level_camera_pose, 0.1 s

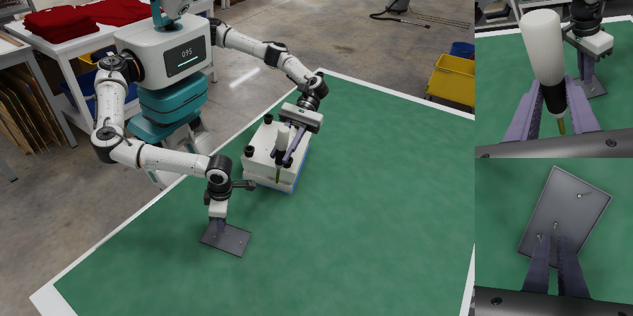R -51 788 524, -2 100 1, -9 1 -100, 10. L 127 589 635, -49 46 -74, -83 0 55, 29. Base. Camera 840, 0 68 73, 100 0 0
R487697381498600501491501400010 L532647409451546426417500555029 B500500500

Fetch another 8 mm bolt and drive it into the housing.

R487697381498600501491501400020 L532647409451546426417500555000
